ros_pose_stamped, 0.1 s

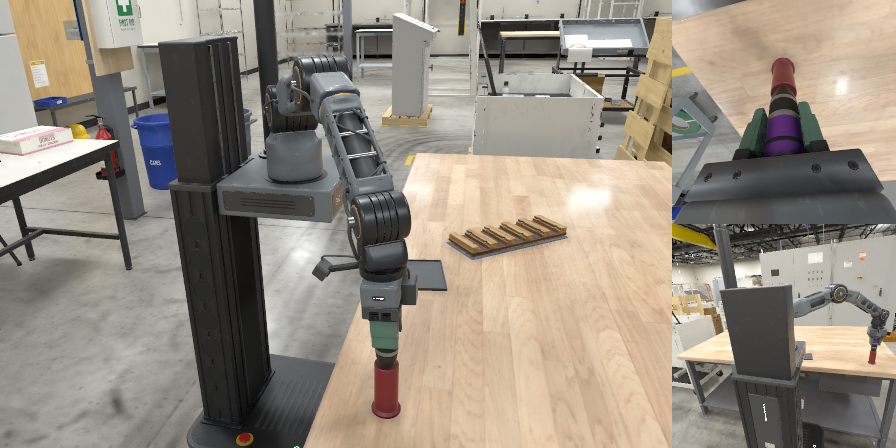R 381 -520 149, 6 1 -100, -2 100 1, 36. Base. Camera 495 -1205 616, -25 89 -38, 97 26 -3
pose: {position: {x: 0.3809, y: -0.5199, z: 0.1493}, orientation: {x: -0.011, y: 0.999, z: 0.004, w: 0.031}}
gripper: {position: 0.0358}
base: {forward: 0.0000, left: 0.0000, turn_left: 0.000}

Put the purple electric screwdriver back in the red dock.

pose: {position: {x: 0.3808, y: -0.5201, z: 0.1488}, orientation: {x: -0.011, y: 0.999, z: 0.003, w: 0.030}}
gripper: {position: 0.0578}
